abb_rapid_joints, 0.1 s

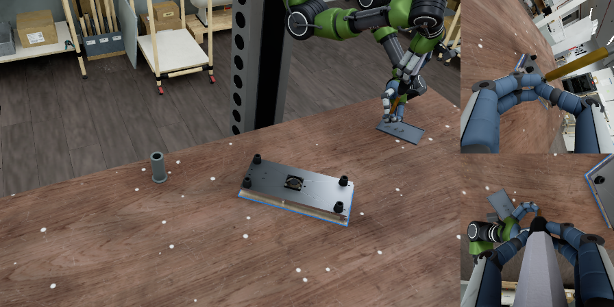R joints -10 26 93 45 -109 122, 569 -49 1077, -11 3 -99, 0 -100 -3, 19, tips 0 -17 145, 12 20 146, -12 18 146. L joints -7 17 38 115 -93 19, 550 -54 918, 44 -87 -21, -40 -40 83, 0, tips 0 5 129, 12 -4 131, -12 -5 131. Torso joints 743. Base. Camera 1071 -1044 1683, -59 44 -68, 59 81 2
T_ROB_R: MoveAbsJ [-10.4,26.4,92.6,45.2,-108.8,122.1], vmax, fine, tool0;
T_ROB_R: g_MoveTo 18.7;
T_ROB_R: Set_thumb [0.0,-16.5,144.6];
T_ROB_R: Set_index [11.5,20.3,145.7];
T_ROB_R: Set_middle [-11.5,18.2,145.7];
T_ROB_L: MoveAbsJ [-7.3,16.6,38.1,114.7,-93.0,18.9], vmax, fine, tool0;
T_ROB_L: g_MoveTo 0.0;
T_ROB_L: Set_thumb [0.0,4.8,129.3];
T_ROB_L: Set_index [11.5,-3.9,130.8];
T_ROB_L: Set_middle [-11.5,-4.6,130.8];
Set_torso [742.6];
Set_base [0.0,0.0,0.0];

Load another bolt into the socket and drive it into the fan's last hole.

T_ROB_R: MoveAbsJ [-10.3,26.4,92.5,45.2,-108.9,122.0], vmax, fine, tool0;
T_ROB_R: g_MoveTo 3.8;
T_ROB_R: Set_thumb [0.0,10.5,130.5];
T_ROB_R: Set_index [11.5,-4.7,134.9];
T_ROB_R: Set_middle [-11.5,-3.8,136.6];
T_ROB_L: MoveAbsJ [-7.3,16.6,38.2,114.7,-93.0,18.9], vmax, fine, tool0;
T_ROB_L: Set_thumb [0.0,5.1,129.7];
T_ROB_L: Set_index [11.5,-3.0,130.3];
T_ROB_L: Set_middle [-11.5,-3.7,129.9];
Set_base [0.0,0.2,0.0];
